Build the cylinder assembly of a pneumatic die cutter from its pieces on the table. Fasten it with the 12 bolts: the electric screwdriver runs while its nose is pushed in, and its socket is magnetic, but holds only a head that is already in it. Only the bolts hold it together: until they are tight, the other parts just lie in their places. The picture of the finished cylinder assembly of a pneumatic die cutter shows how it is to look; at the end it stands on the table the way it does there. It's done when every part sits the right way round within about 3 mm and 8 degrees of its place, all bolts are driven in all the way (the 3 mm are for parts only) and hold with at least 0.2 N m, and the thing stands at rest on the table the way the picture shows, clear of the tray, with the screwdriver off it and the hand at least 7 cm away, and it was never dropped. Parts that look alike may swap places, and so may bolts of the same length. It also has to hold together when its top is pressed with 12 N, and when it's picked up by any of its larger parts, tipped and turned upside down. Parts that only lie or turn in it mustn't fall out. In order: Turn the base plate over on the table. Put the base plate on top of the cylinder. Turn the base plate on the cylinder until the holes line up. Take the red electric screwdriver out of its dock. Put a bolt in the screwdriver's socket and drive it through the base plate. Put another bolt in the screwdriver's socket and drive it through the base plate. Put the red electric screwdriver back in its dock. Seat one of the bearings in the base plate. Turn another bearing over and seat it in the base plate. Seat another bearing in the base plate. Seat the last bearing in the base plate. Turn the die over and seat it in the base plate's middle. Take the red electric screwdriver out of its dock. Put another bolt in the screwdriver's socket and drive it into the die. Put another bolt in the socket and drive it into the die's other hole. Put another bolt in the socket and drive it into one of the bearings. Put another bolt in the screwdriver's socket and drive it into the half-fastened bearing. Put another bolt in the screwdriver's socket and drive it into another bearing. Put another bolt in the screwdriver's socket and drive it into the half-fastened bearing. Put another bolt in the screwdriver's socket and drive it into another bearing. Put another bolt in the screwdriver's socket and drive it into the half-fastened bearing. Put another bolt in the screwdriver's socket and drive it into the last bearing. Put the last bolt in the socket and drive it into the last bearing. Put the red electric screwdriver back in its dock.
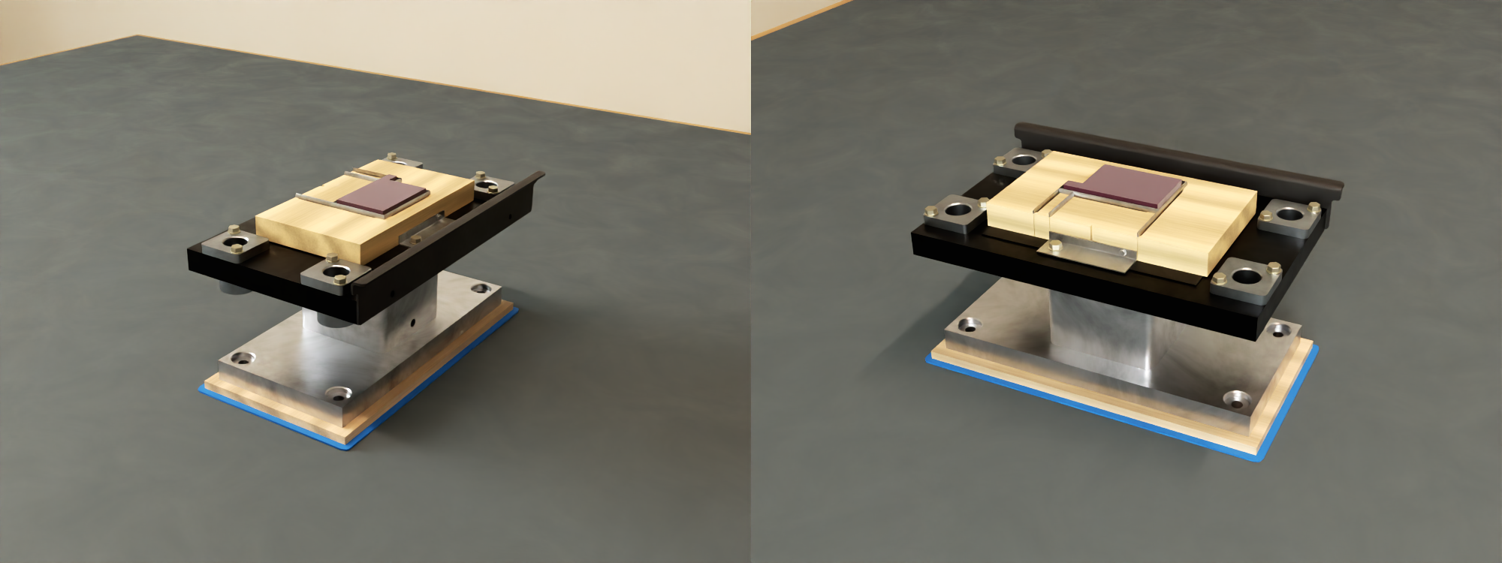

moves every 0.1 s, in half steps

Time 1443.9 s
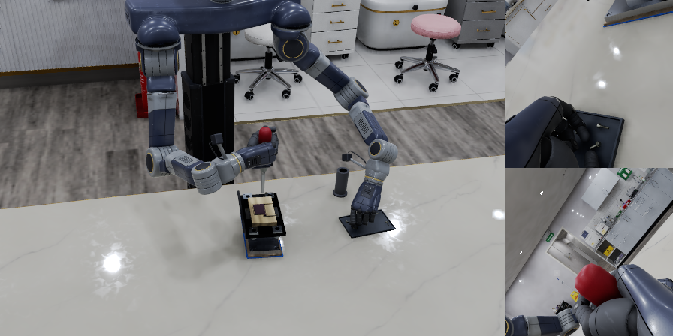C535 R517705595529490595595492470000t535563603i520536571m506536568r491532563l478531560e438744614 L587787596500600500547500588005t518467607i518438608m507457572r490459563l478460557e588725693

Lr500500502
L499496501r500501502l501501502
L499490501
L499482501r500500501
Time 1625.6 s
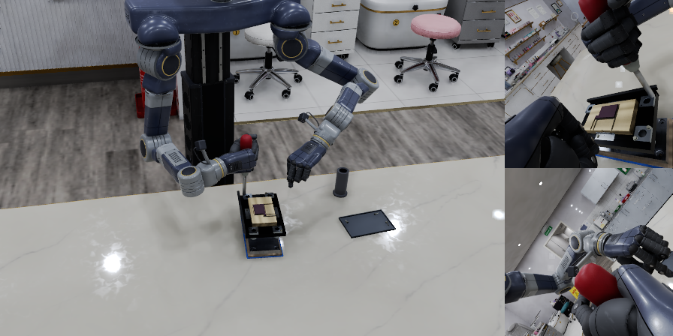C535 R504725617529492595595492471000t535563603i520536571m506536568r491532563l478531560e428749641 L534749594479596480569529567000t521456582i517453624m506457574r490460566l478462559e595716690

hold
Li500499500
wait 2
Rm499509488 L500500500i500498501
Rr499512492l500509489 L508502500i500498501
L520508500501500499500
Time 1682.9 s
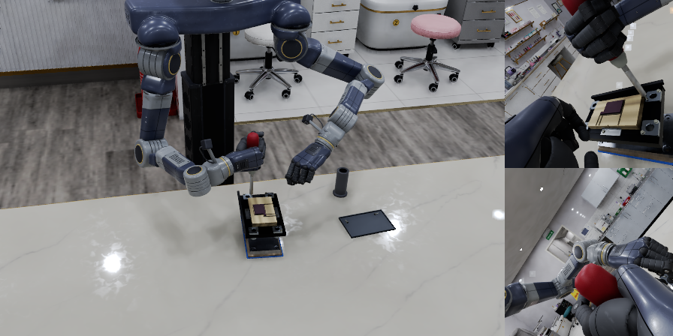C535 R509720612529489595595492470000t535563603i520536571m505536568r491532563l478531560e426749633 L537749592479596480568529567006t518468606i518438608m507456574r490460566l479461560e599711688

hold
Rm501509488
hold
hold
hold
Rl501509489
Rr499512492
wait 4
Rm500509488
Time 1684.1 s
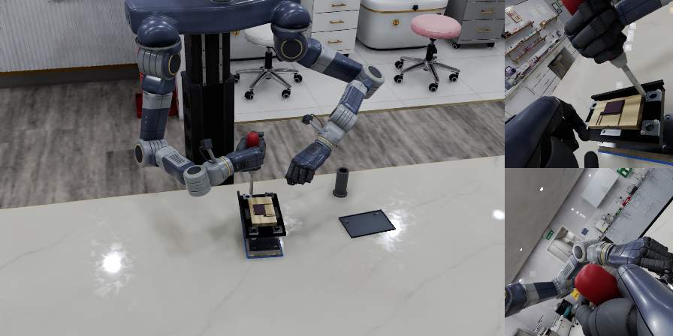C535 R509720612529489595595492470000t535563603i520536571m506536568r491532563l478531560e426749633 L537749592479596480568529567006t518468606i518438608m507456574r490460566l479461560e599711688

Rl500509489
hold
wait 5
Rr499511491
hold
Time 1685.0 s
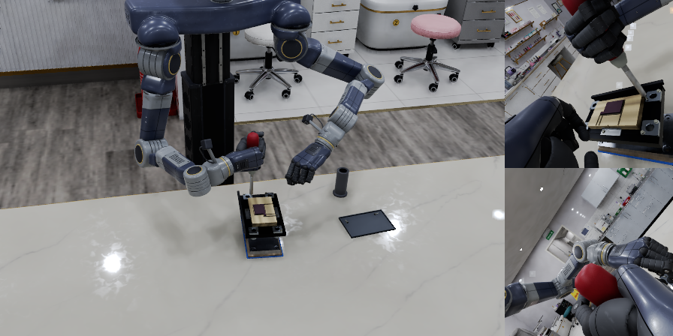C535 R509720612529489595595492470000t535563603i520536571m506536568r491532563l478531560e426749633 L537749592479596480568529567006t518468606i518438608m507456574r490460566l479461560e599711688

Rm499509488
Ri501510484
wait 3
Rm500509488r499512492
Ri503509484
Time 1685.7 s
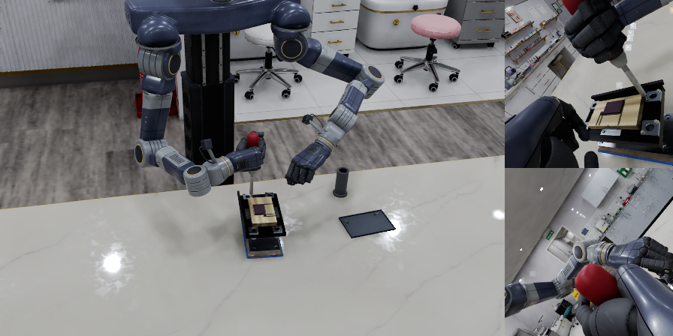C535 R509720612529489595595492470000t535563603i519536571m505536568r491532563l478531560e426749633 L537749592479596480568529567006t518468606i518438608m507456574r490460566l479461560e599711688

hold
hold
hold
Rm501509488
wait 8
Rm500509488
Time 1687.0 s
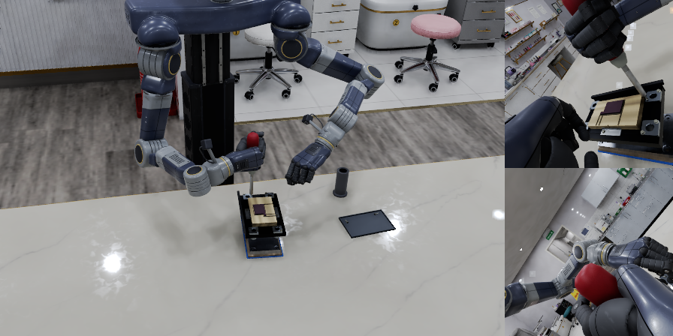C535 R509720612529489595595492470000t535563603i520536571m506536568r491532563l478531560e426749633 L537749592479596480568529567006t518468606i518438608m507456574r490460566l479461560e599711688

hold
hold
hold
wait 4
R499502501
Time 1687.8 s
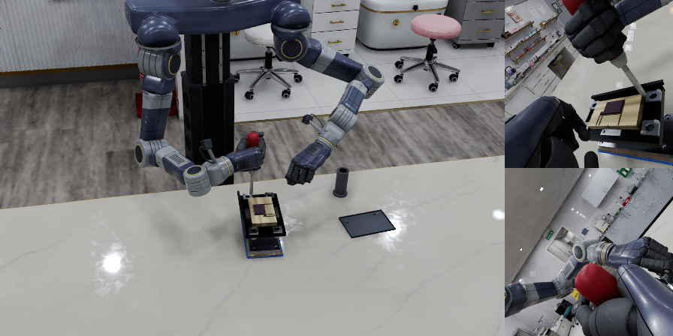C535 R509720612529489595595492470000t535563603i520536571m506536568r491532563l478531560e426749633 L537749592479596480568529567006t518468606i518438608m507456574r490460566l479461560e599711688

R499504501m499509488
R497502503
R497500503r499511491
R500500503
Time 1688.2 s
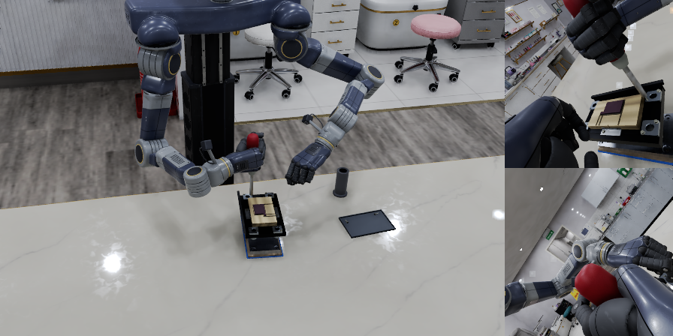C535 R509720612529489595595491470000t535563603i520536571m505536568r491532563l478531560e426749633 L537749592479596480568529567006t518468606i518438608m507456574r490460566l479461560e599711688

hold
R500500506
R497500506m500509488
R496500504
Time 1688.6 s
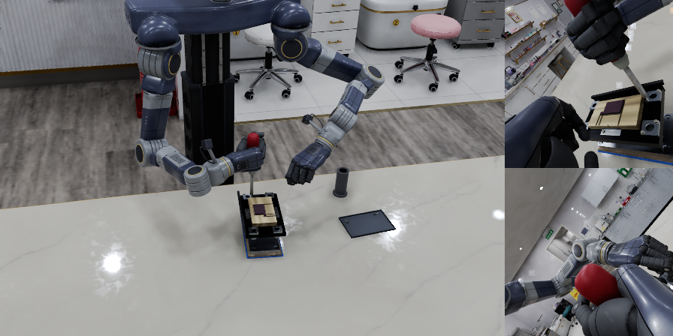C535 R509720612529490595595491470000t535563603i520536571m505536568r491532563l478531560e426749633 L537749592479596480568529567006t518468606i518438608m507456574r490460566l479461560e599711688

R496500501
R496500499
R496500496m501509488
R497500494
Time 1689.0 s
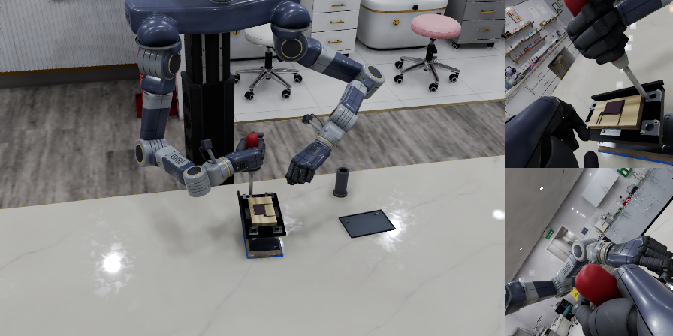C535 R509720612529490595595491470000t535563603i520536571m506536568r491532563l478531560e426749633 L537749592479596480568529567006t518468606i518438608m507456574r490460566l479461560e599711688

R500500497
R501500499l500509490
R501500501
R500500506r499512492
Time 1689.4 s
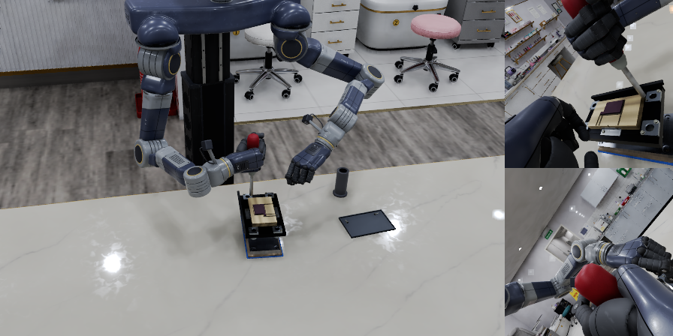C535 R509720611529490595595492470000t535563603i520536571m506536568r491532563l478531560e426748632 L537749592479596480568529567006t518468606i518438608m507456574r490460566l479461560e599711688

hold
R497498506m500509488
hold
R496496504l500509489
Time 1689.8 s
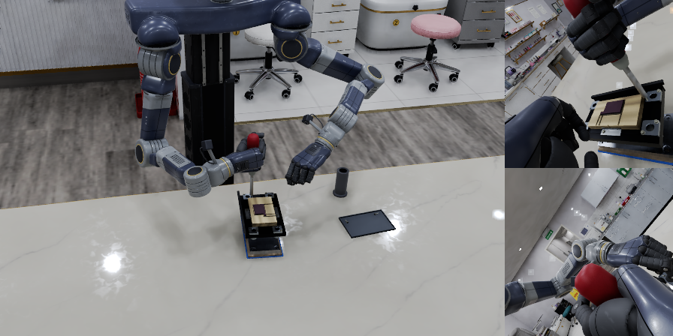C535 R509721612529489595595492470000t535563603i520536571m506536568r491533563l478531560e426749633 L537749592479596480568529567006t518468606i518438608m507456574r490460566l479461560e599711688

hold
R497498500
hold
R497500500
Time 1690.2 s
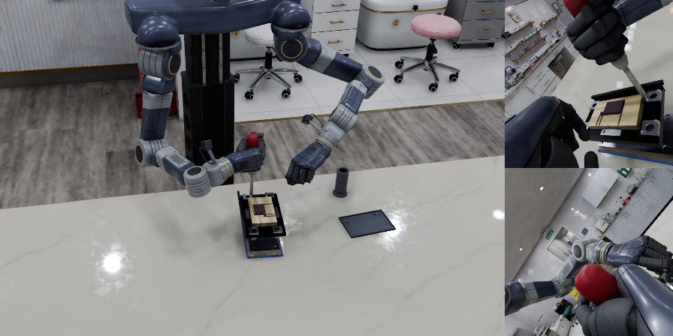C535 R509720612529489595595491470000t535563603i520536571m506536568r491533563l478531560e426749633 L537749592479596480568529567006t518468606i518438608m507456574r490460566l479461560e599711688

Rm499509488
R499500501500500500500r498511491
hold
hold
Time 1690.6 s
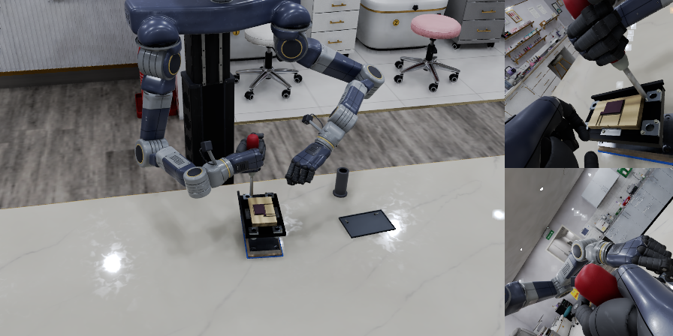C535 R509721612529489595595491470000t535563603i520536571m505536568r490532563l478531560e426749633 L537749592479596480568529567006t518468606i518438608m507456574r490460566l479461560e599711688

hold
Rm500509488
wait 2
Rm501509488
hold
Rr499512492
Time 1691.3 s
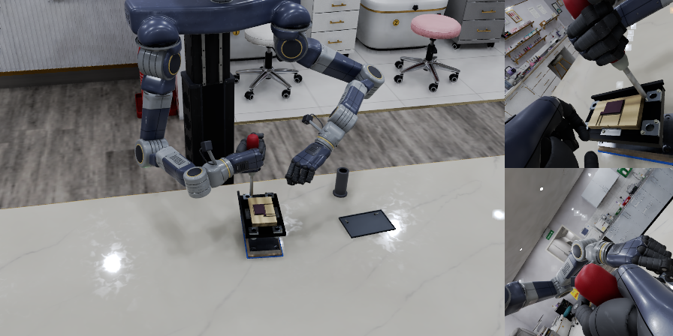C535 R509721612529489595595491470000t535563603i520536571m506536568r490532563l478531560e426749633 L537749592479596480568529567006t518468606i518438608m507456574r490460566l479461560e599711688

hold
hold
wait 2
Rl501509488
Rr499511491
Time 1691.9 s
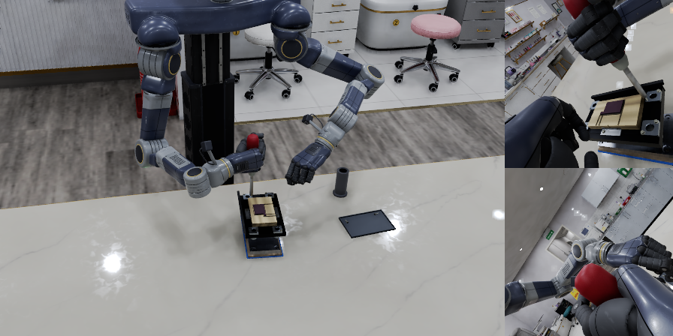C535 R509721612529489595595491470000t535563603i520536571m506536568r491532563l478531560e426749633 L537749592479596480568529567006t518468606i518438608m507456574r490460566l479461560e599711688

hold
hold
hold
hold
Rm500509488
Rl500509489
hold
hold
hold
Rr499512492
hold
hold
hold
hold
hold
Rm499509488
hold
hold
hold
hold
Rm500509488
hold
hold
hold
Rm501509488
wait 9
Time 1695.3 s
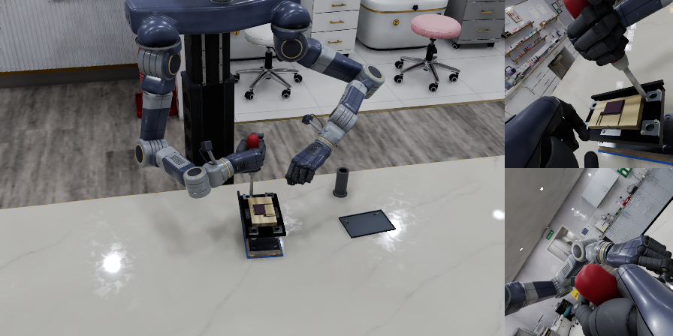C535 R509721612529489595595491470000t535563603i520536571m506536568r491532563l478531560e426749633 L537749592479596480568529567006t518468606i518438608m507456574r490460566l479461560e599711688

Rm500509488
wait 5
Rr499511491
hold
hold
hold
Ri501510484
Rm499509488
hold
hold
hold
Ri503509484
Rm500509488
hold
hold
R497496503r499512492
R497492503m501509488
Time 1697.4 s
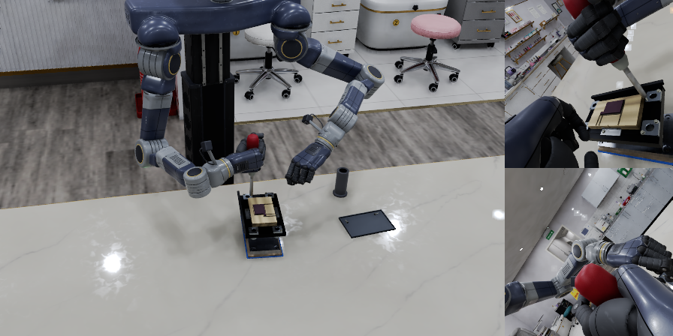C535 R509721612529489595595491470000t535563603i520536571m505536568r491532563l478531560e426749633 L537749592479596480568529567006t518468606i518438608m507456574r490460566l479461560e599711688

R499490501
R500492503
hold
hold
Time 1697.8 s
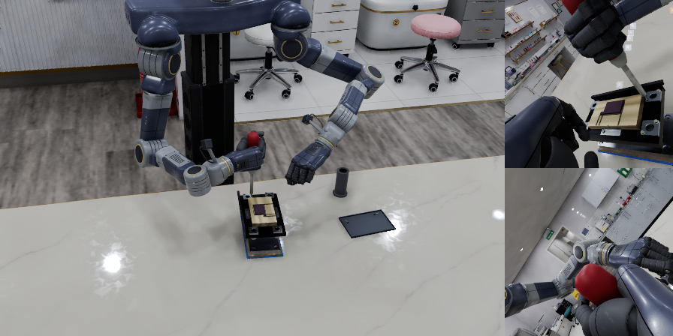C535 R509719612529489595595492470000t535563603i520536571m506536568r491532563l478531560e426749633 L537749592479596480568529567006t518468606i518438608m507456574r490460566l479461560e599711688

R497498503
hold
hold
Rm500509488
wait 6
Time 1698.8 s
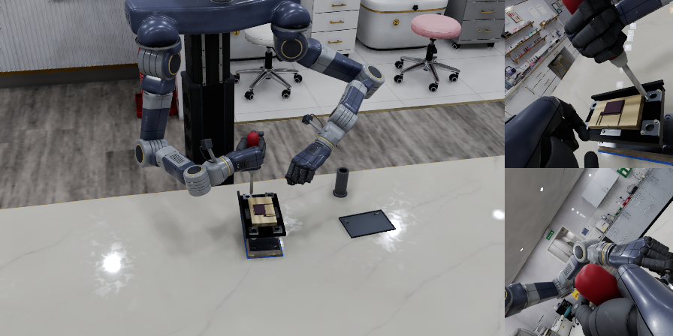C535 R509719612529489595595492470000t535563603i520536571m506536568r491532563l478531560e426749633 L537749592479596480568529567006t518468606i518438608m507456574r490460566l479461560e599711688

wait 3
Rm499509488
hold
Rr498511491
hold
hold
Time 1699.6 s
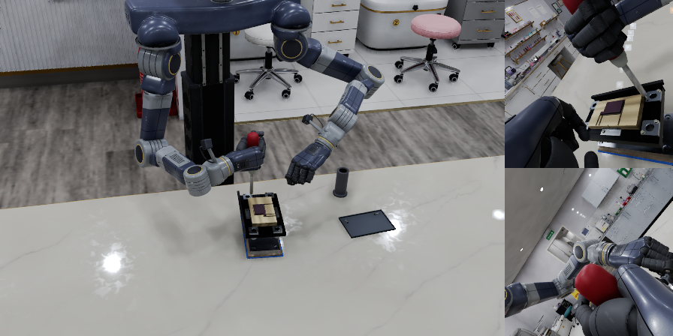C535 R509719612529489595595492470000t535563603i520536571m505536568r490532563l478531560e426749633 L537749592479596480568529567006t518468606i518438608m507456574r490460566l479461560e599711688

Rm500509488
hold
hold
hold
Rm501509488
Rr499512492
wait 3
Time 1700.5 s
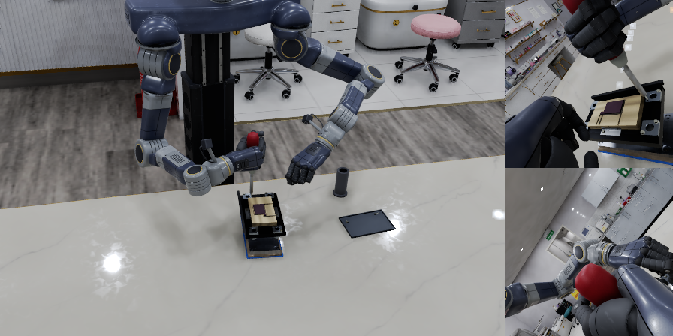C535 R509719612529489595595492470000t535563603i520536571m506536568r491532563l478531560e426749633 L537749592479596480568529567006t518468606i518438608m507456574r490460566l479461560e599711688

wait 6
Rm500509488
hold
Rr499511492
hold
hold
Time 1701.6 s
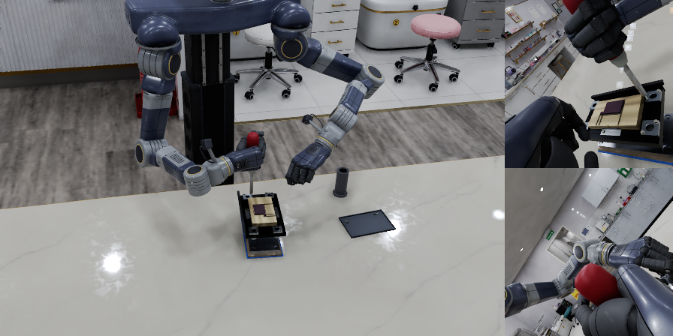C535 R509719612529489595595492470000t535563603i520536571m506536568r491532563l478531560e426749633 L537749592479596480568529567006t518468606i518438608m507456574r490460566l479461560e599711688

Rl501509490
hold
hold
hold
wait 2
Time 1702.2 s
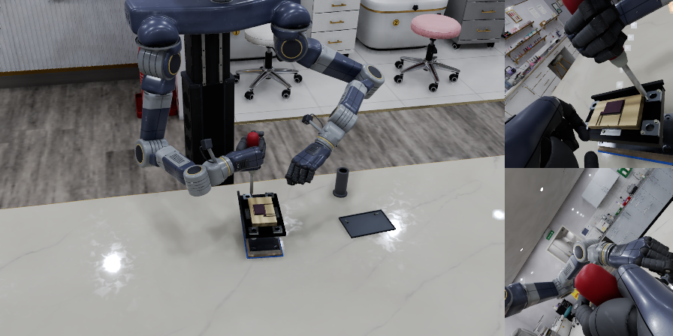C535 R509719612529489595595492470000t535563603i520536571m506536568r491532563l478531560e426749633 L537749592479596480568529567006t518468606i518438608m507456574r490460566l479461560e599711688

hold
Rl500509489
hold
Rm499509488
Rr500511491
hold
hold
hold
Rm500509488
hold
Rr499511492
hold
hold
Rm501509488r498511491
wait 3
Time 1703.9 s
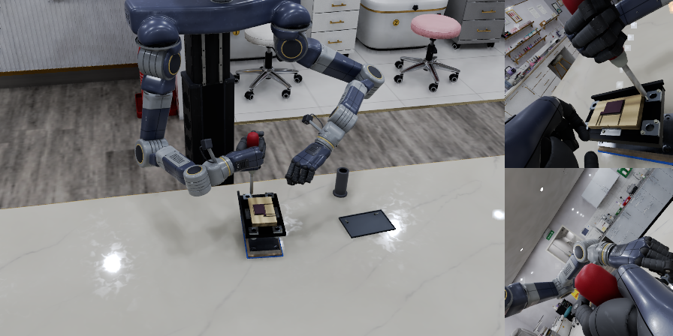C535 R509719612529489595595492470000t535563603i520536571m506536568r491532563l478531560e426749633 L537749592479596480568529567006t518468606i518438608m507456574r490460566l479461560e599711688

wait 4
Rr499512492
Rm500509488
hold
hold
R497500500
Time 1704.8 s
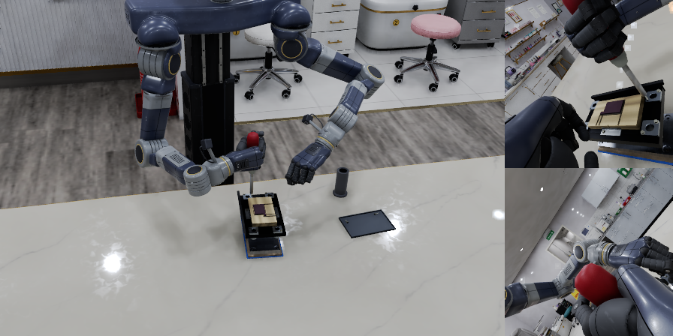C535 R509719612529489595595492470000t535563603i520536571m506536568r491533563l478531560e426749633 L537749592479596480568529567006t518468606i518438608m507456574r490460566l479461560e599711688

hold
R497502500
hold
R499502501
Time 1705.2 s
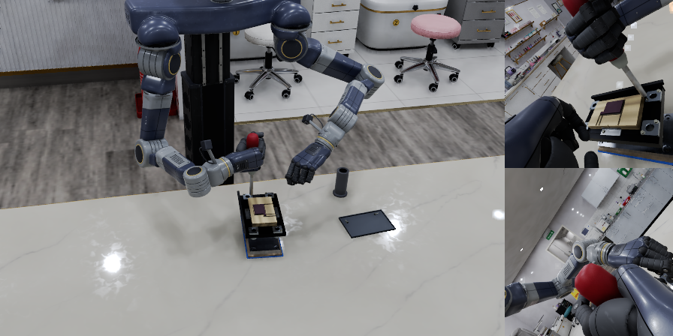C535 R509720612529489595595492470000t535563603i520536571m506536568r491533563l478531560e426749633 L537749592479596480568529567006t518468606i518438608m507456574r490460566l479461560e599711688

R500504503
hold
R501500501l500509488
R500500503
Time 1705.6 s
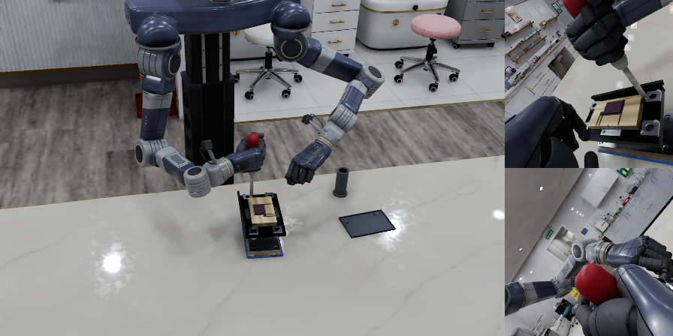C535 R509721612529489595595492470000t535563603i520536571m506536568r491533563l478531560e426749632 L537749592479596480568529567006t518468606i518438608m507456574r490460566l479461560e599711688

R497498506
R494498506m499509488
R493498504r499511491
R493498501
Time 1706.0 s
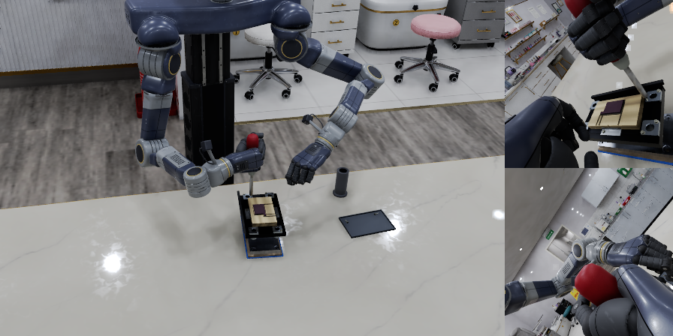C535 R509721612529489595595491470000t535563603i520536571m505536568r491532563l478531560e427749634 L537749592479596480568529567006t518468606i518438608m507456574r490460566l479461560e599711688

R496498499e492496491
R497498497
R499498496m500509488
R501498499
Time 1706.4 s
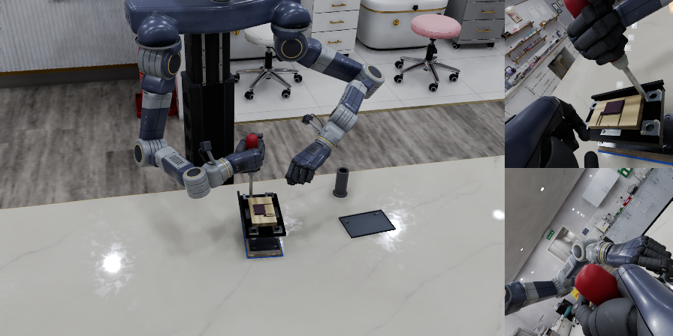C535 R508721611529489595595491470000t535563603i520536571m505536568r491532563l478531560e426748632 L537749592479596480568529567006t518468606i518438608m507456574r490460566l479461560e599710688

R501498501
R501500504
R500500506m501509488
hold
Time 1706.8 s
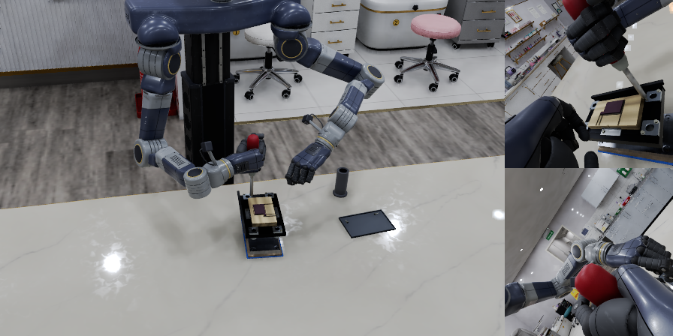C535 R509721611529489595595492470000t535563603i520536571m505536568r491532563l478531560e426748632 L537749592479596480568529567006t518468606i518438608m507456574r490460566l479461560e599710688

R497498506
Rl500509489
R494498503
Rr499512492
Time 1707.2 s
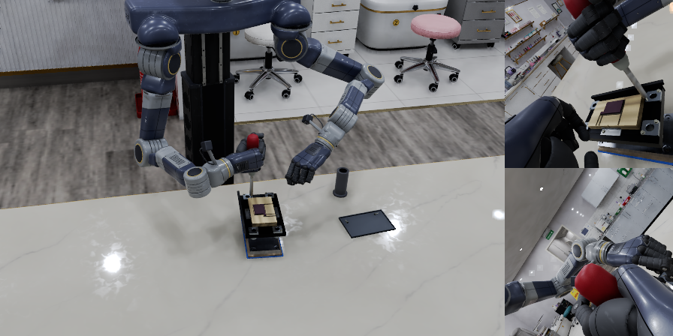C535 R509721612529489595595491470000t535563603i520536571m506536568r491532563l478531560e426748633 L537749592479596480568529567006t518468606i518438608m507456574r490460566l479461560e599710688

hold
R499500501
hold
R500500503
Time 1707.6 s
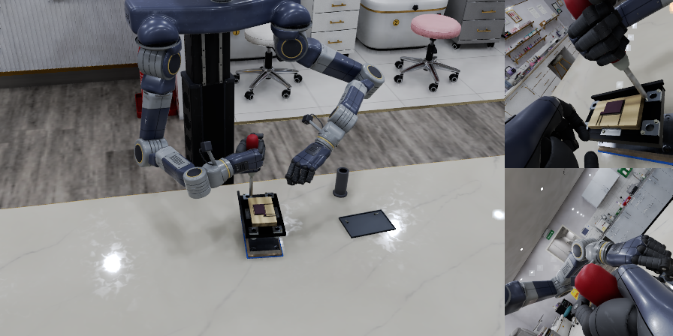C535 R509721612529489595595491470000t535563603i520536571m506536568r491532563l478531560e426748633 L537749592479596480568529567006t518468606i518438608m507456574r490460566l479461560e599710688

Rm500509488
R499498501
hold
hold
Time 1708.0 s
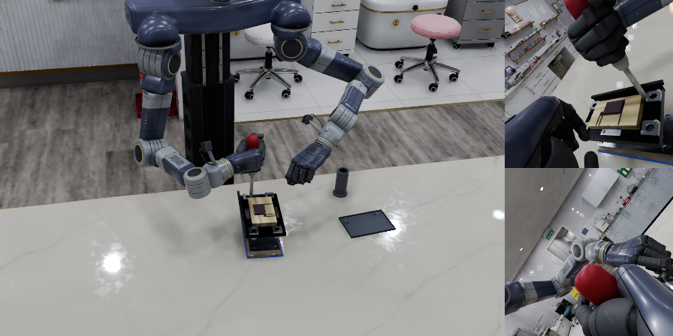C535 R509721612529489595595491470000t535563603i520536571m506536568r491532563l478531560e426748633 L537749592479596480568529567006t518468606i518438608m507456574r490460566l479461560e599710688

hold
hold
hold
hold
Rl501509489
hold
hold
hold
hold
hold
Rm499509488
hold
Rl500509489
hold
hold
Rm500509488
hold
hold
Rr498511491
Rm501509488
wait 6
Rr499512492
hold
hold
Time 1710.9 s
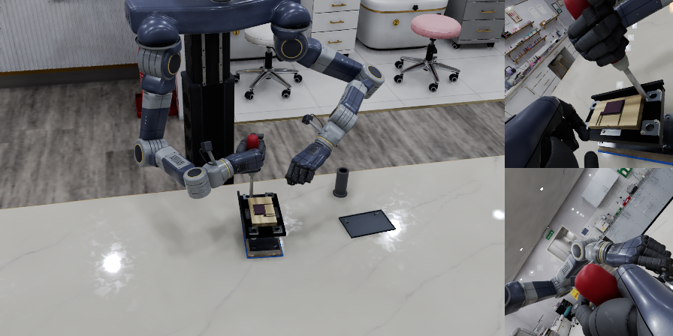C535 R509721612529489595595491470000t535563603i520536571m506536568r491532563l478531560e426748633 L537749592479596480568529567006t518468606i518438608m507456574r490460566l479461560e599710688

hold
Rm500509488
hold
hold
hold
Rr499511491
hold
hold
hold
hold
hold
hold
hold
hold
Rr499512492
Ri501510484
hold
hold
hold
Rm499509488
Ri503509484
hold
hold
hold
Rm500509488
hold
hold
Rm501509488
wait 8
R497500503
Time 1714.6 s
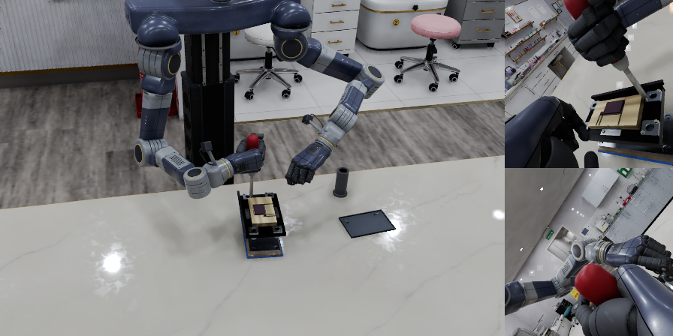C535 R509721612529489595595491470000t535563603i520536571m506536568r491532563l478531560e426748633 L537749592479596480568529567006t518468606i518438608m507456574r490460566l479461560e599710688

R499502504m500509488
R497502503
R499502501
hold
